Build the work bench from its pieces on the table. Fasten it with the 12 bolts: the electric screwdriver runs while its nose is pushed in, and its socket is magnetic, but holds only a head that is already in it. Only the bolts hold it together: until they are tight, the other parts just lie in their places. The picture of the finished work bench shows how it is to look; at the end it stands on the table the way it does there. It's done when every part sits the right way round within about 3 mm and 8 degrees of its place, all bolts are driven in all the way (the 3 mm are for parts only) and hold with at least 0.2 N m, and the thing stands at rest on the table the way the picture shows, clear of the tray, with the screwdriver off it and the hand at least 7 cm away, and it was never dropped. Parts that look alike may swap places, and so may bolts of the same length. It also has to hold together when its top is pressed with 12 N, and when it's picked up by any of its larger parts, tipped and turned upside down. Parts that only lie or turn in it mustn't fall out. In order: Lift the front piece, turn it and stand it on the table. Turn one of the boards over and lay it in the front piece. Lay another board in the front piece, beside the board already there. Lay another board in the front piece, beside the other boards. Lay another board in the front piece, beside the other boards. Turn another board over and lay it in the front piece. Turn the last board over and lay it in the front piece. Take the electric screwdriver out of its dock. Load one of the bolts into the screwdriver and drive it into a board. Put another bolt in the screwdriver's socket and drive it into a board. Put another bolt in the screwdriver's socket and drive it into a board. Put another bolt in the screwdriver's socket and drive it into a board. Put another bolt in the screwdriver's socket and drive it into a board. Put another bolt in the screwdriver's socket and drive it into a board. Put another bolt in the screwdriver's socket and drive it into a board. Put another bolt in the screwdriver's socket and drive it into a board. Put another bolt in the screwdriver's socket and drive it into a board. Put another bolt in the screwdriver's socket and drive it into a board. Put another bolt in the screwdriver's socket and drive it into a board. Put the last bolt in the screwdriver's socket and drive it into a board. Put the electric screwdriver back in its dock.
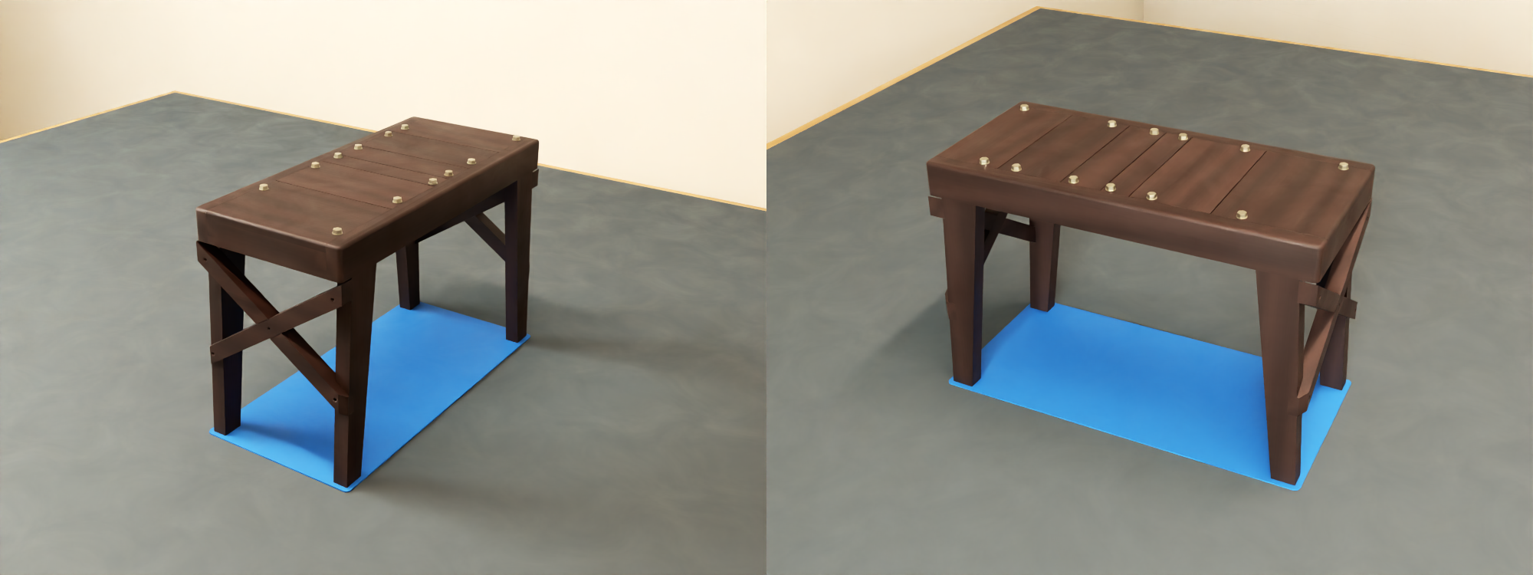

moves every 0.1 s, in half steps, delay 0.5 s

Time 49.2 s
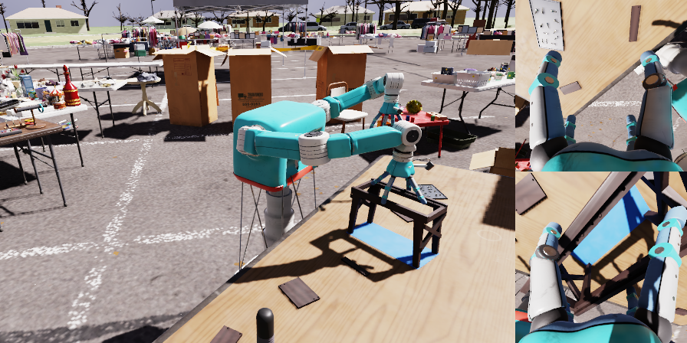C523 R612640517499600501421500439126t500427623i594500610m500572623r406500610e540594510 L641616632500600500440500420126t500573623i573500623m500427623r427500623e644582702

hold
Rt500504500i502500498m500496500r498500498
Rt500505500m500495500
Rt500505500
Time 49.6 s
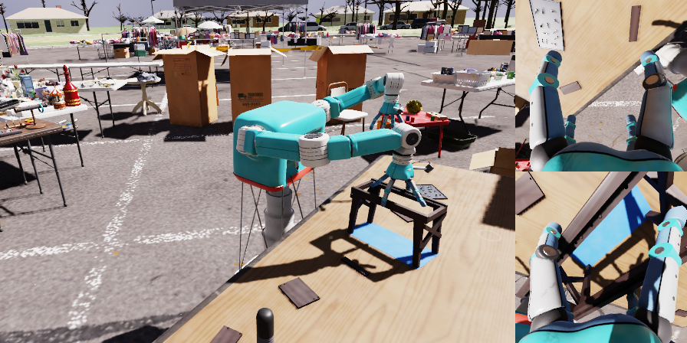C523 R612641517499600501421500439126t500430623i594500611m500570623r406500611e540595510 L641616632500600500440500420126t500573623i573500623m500427623r427500623e644582702

Rt500504501m500494502
Rt500514504i500500499m500478505r500500499
Rt500524504i498500502m500463504r502500502
Rt500527504i495500504m500459503r505500504
Rt500529503i495500504m500459501r505500504
Ri495500503r505500503
Ri496500503r504500503
Ri497500502m500459501r503500502
Ri496500503r504500503
Ri498500501r502500501
R498494499
R497490500
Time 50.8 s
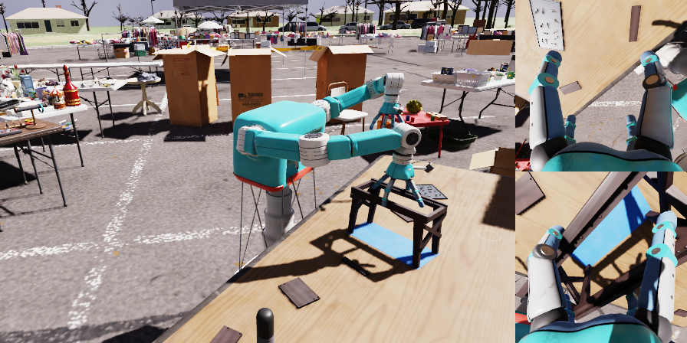C523 R612641517499600501421500439122t500432624i586500617m500568624r414500617e540595510 L641616632500600500440500420126t500573623i573500623m500427623r427500623e644582702

R497486500i502500498r498500498
R497480500
R497474500
R498474503
R496476505500502500500
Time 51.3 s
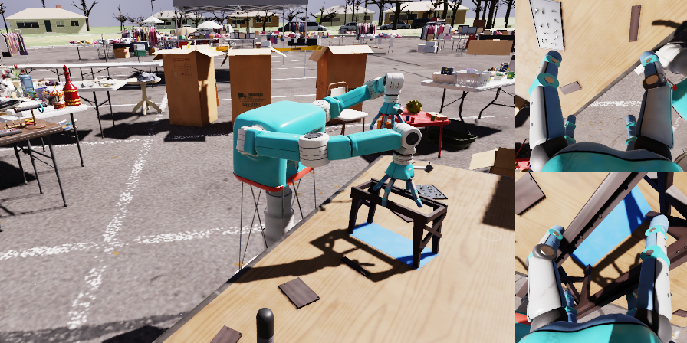C523 R612641517499600501421500439122t500432624i581500620m500568624r419500620e540595510 L641617632500600500440500420126t500573623i573500623m500427623r427500623e644582702

R493478507498508499500
R486482512498514499500
R477486518500522500500
R469490522500528500500
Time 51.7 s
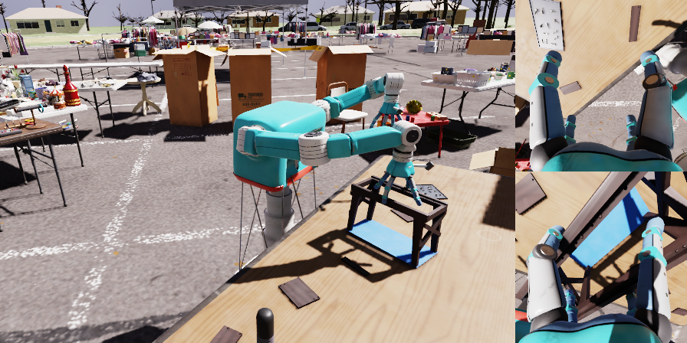C523 R612638517499600501420500439122t500432624i580500621m500568624r420500621e540593510 L641616632500600500440500420126t500573623i573500623m500427623r427500623e644582702

R466494527500532500500e473490483
R464494529500534500500
R463494530500536500500
R462496532502536501500
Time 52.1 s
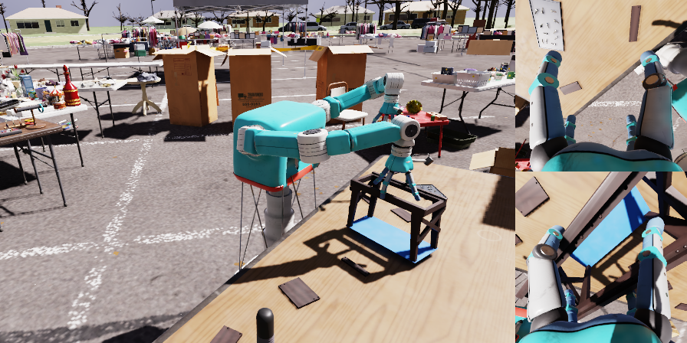C523 R610635519499600500416500446122t500432624i580500621m500568624r420500621e538591509 L641616632500600500440500420126t500573623i573500623m500427623r427500623e644582702

R462496529500536500500
R464494529500536500500
R463494530500536500500
R462494529500536500500
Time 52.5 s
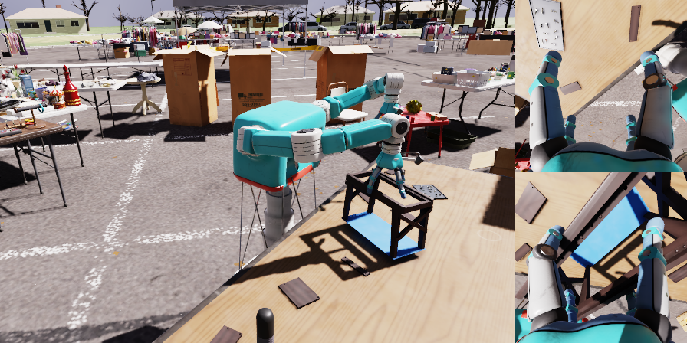C523 R602634524499600500405499468122t500432624i580500621m500568624r420500621e533590505 L641616632500600500440500420126t500573623i573500623m500427623r427500623e644582702

R462494529500536500500
R463496527500536500500
R464496529502536501500
R464496529502536501500
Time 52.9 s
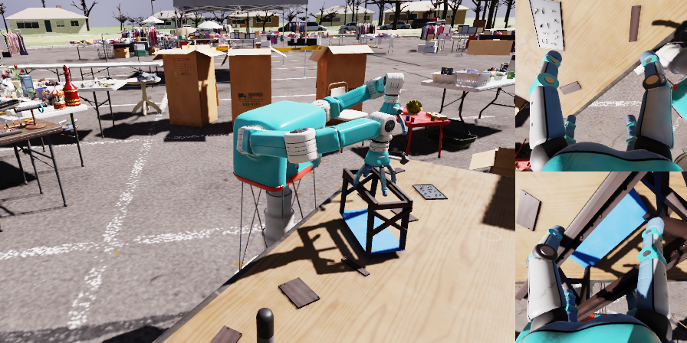C523 R595634530499600500400499495122t500432624i580500621m500568624r420500621e528588502 L641616632500600500440500420126t500573623i573500623m500427623r427500623e644582702

R464494529500536500500
R463494527500536500500
R467496525500532500500
R472500522500528500500
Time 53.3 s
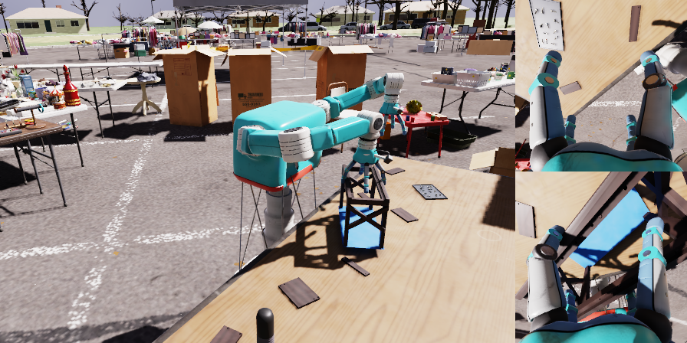C523 R587634536500600500403500522122t500432624i580500621m500568624r420500621e523587500 L641617632500600500440500420126t500573623i573500623m500427623r427500623e644582702

R477506518500522500500
R485510514500514500500
R491512509
R495512504500502500500
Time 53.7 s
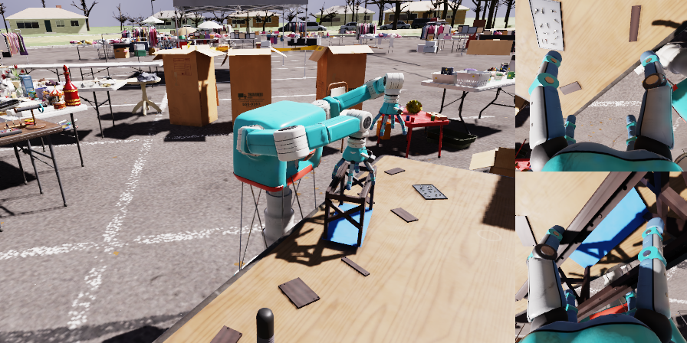C523 R579634542500600501412499548122t500432624i580500621m500568624r420500621e520585499 L641617632500600500440500420126t500573623i573500623m500427623r427500623e644582702

R496512502
R499508502
R499504502
R499502502
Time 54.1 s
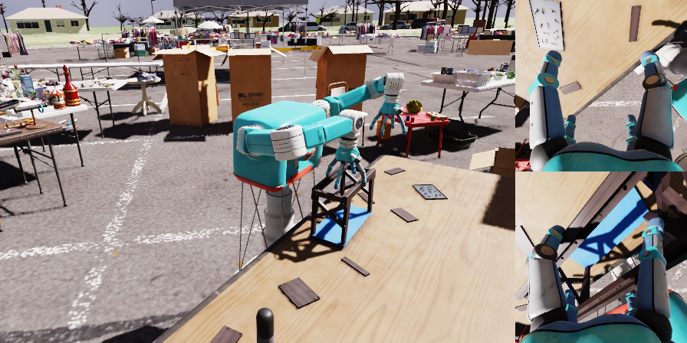C523 R575637545500600500420500560122t500432624i580500621m500568624r420500621e519586499 L641617632500600500440500420126t500573623i573500623m500427623r427500623e644582702

hold
R500498500
hold
Rt500527502
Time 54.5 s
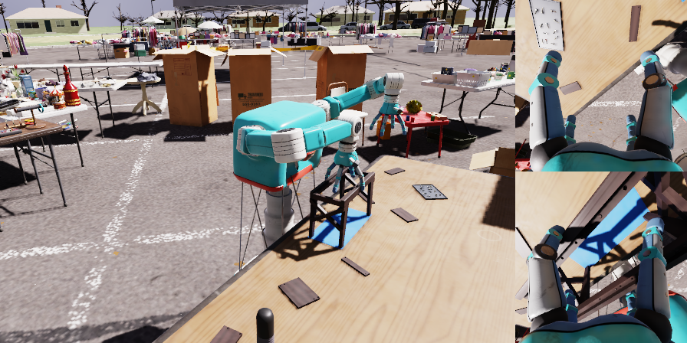C523 R575640545500600500420499560122t500432624i580500621m500568624r420500621e519587498 L641617632500600500440500420126t500573623i573500623m500427623r427500623e644582702

hold
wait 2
R499498502t500519503i503500498m500470504r497500498
Rt500505501i501500499m500492502r499500499
Rt500499500i501500500m500501500r499500500
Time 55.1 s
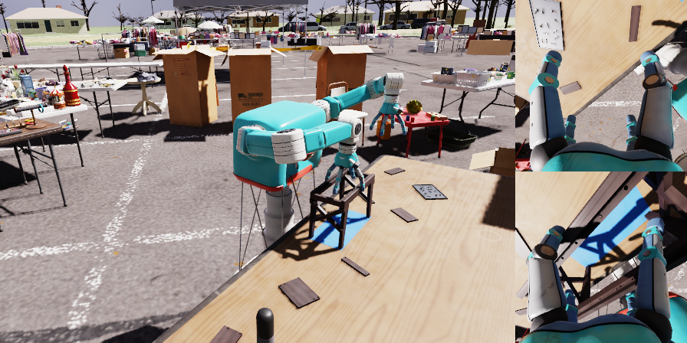C523 R575641545500600500420500560122t500433623i580500621m500568624r420500621e519588498 L641617632500600500440500420126t500573623i573500623m500427623r427500623e644582702

Rt500498500i501500500m500502500r499500500
Rt500497501
Rm500500501
Rt500498500i504500498m500500501r496500498
hold
Rm500499501
hold
Rm500498501
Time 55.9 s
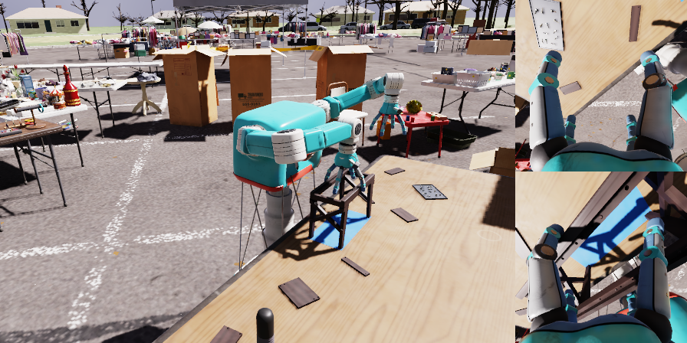C523 R575641545500600500420500560126t500429624i579500621m500572623r421500621e520588498 L641617632500600500440500420126t500573623i573500623m500427623r427500623e644582702

hold
hold
hold
R497492500
